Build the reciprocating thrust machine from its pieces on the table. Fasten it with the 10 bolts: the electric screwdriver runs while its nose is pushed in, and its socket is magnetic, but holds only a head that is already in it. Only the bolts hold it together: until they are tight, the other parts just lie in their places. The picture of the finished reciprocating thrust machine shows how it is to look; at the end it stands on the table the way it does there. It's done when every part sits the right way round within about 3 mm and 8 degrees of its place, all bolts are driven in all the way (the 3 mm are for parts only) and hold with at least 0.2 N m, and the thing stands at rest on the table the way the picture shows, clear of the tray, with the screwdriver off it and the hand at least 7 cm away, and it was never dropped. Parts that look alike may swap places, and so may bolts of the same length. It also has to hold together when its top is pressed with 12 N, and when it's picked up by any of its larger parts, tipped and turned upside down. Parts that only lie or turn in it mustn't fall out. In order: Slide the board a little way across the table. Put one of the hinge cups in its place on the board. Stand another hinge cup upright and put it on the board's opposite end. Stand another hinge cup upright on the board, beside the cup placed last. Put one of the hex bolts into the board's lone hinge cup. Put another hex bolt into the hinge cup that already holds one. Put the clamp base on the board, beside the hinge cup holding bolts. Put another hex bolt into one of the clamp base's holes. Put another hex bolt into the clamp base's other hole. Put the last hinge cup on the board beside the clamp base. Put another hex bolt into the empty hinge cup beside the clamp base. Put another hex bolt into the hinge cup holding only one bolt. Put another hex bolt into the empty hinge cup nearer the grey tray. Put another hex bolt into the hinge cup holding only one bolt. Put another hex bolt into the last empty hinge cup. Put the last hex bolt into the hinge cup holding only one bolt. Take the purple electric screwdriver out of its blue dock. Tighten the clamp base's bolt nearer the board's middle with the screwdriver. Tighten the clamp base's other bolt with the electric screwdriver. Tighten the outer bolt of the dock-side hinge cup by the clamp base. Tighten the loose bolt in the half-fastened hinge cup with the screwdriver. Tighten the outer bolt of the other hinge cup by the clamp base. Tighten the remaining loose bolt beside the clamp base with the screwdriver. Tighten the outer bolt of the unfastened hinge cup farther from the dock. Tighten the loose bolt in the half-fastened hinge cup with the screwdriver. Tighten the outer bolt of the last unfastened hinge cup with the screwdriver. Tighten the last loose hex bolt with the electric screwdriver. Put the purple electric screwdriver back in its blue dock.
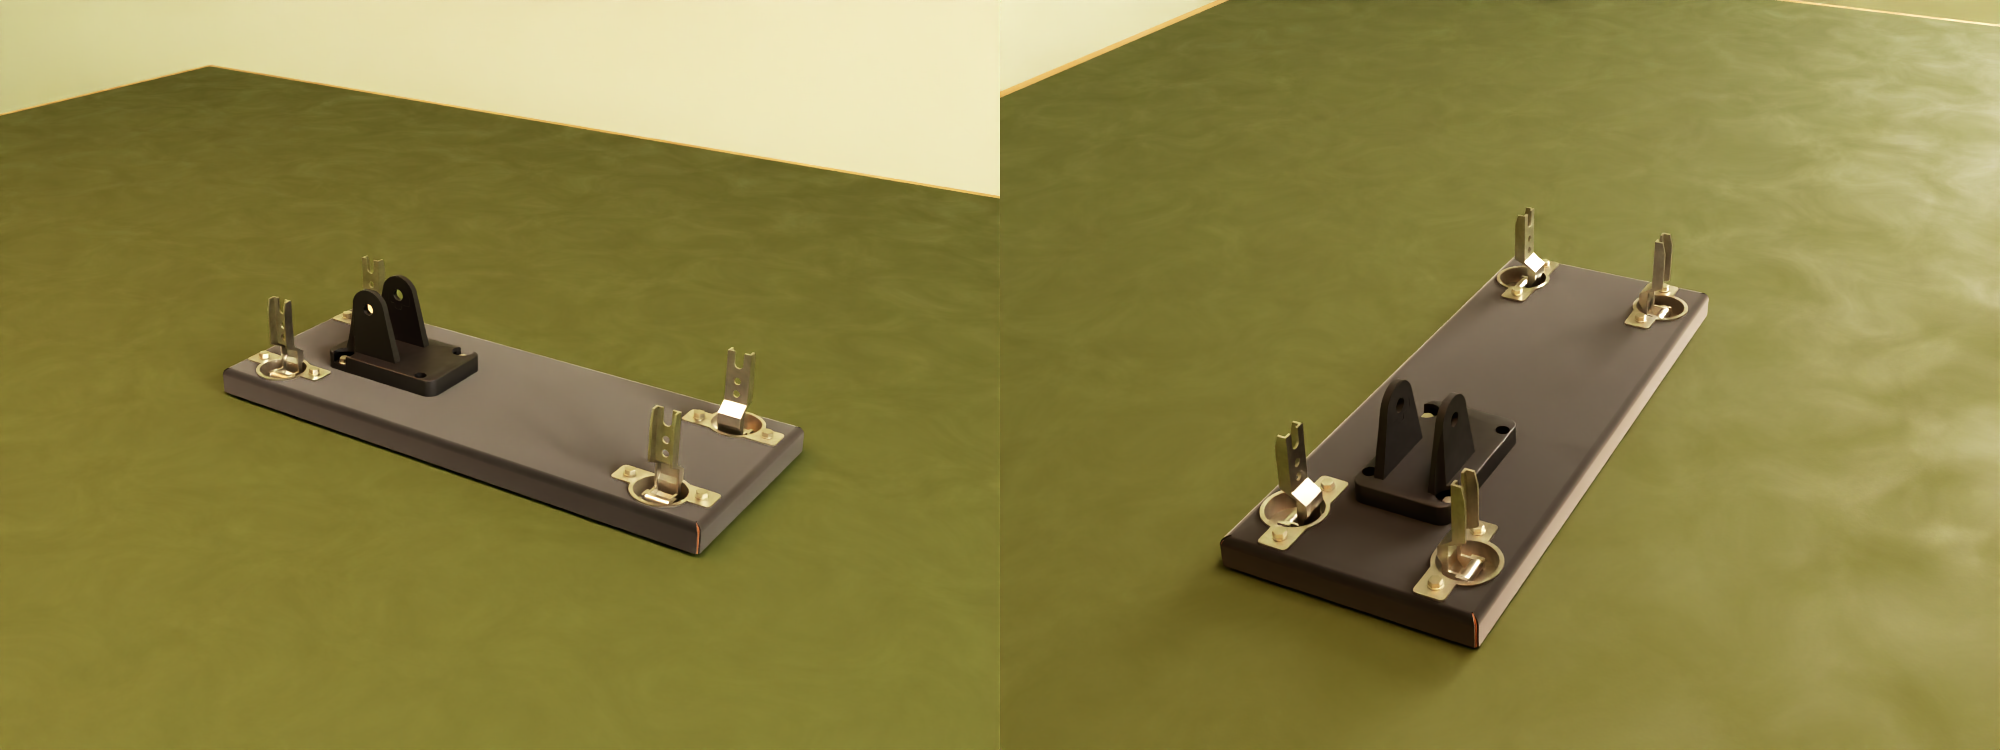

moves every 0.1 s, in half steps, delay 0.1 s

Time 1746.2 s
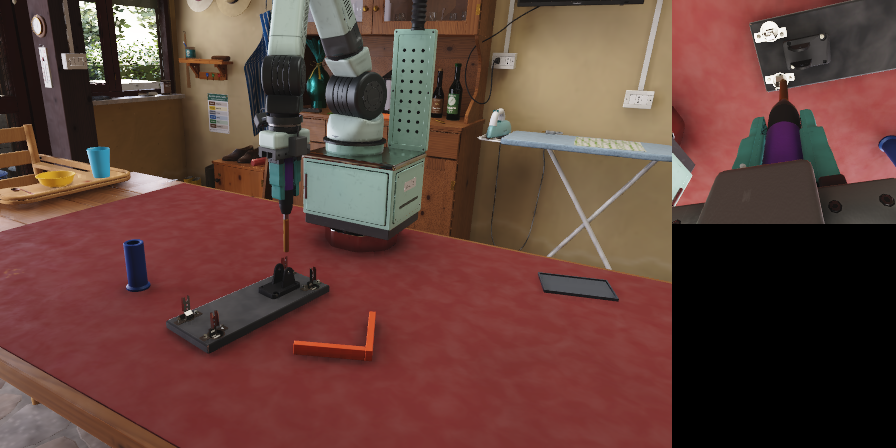C520 R476573495500600501434501425030e485448539

R515528529
R507532515
R502526505
R502516501
R500510500
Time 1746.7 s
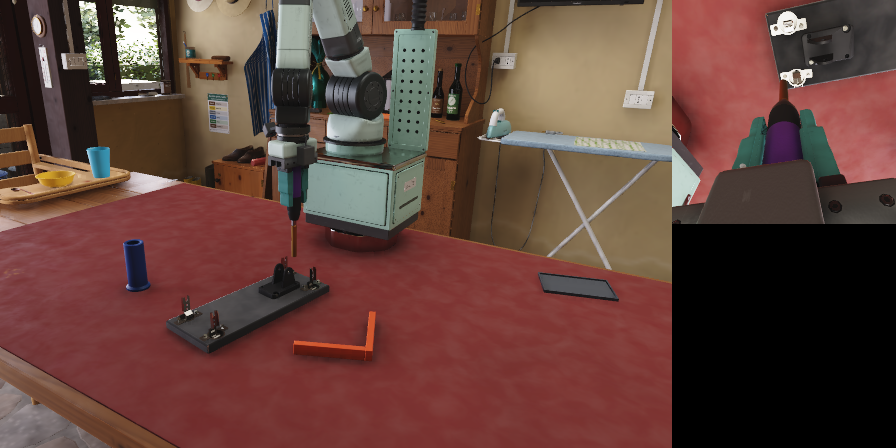C520 R479580501500600501434501425030e485448537

R500506500
hold
R501500498
hold
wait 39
R501500498504500501500
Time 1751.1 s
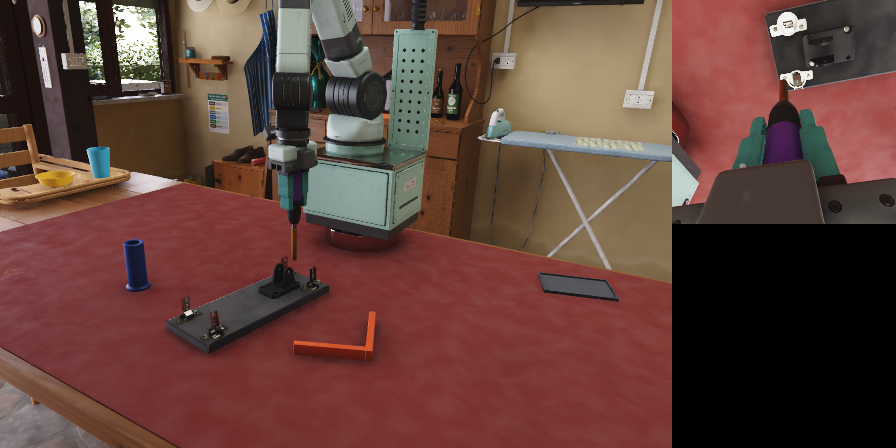C520 R479581500500600501434501425030e485449536

R502502494506500502500
R503504493507500505500
R503504493507500505500
R503504493507500505500
R503504493507500505500
